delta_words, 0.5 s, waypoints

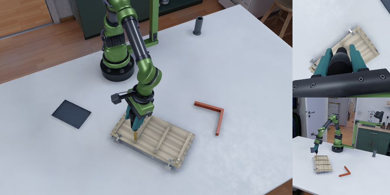R -50 772 459, -26 96 -13, -52 -3 85, 39. Camera 967, 0 81 59, 100 0 0

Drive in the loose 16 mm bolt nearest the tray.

R down 5 tipaway 0 close 39
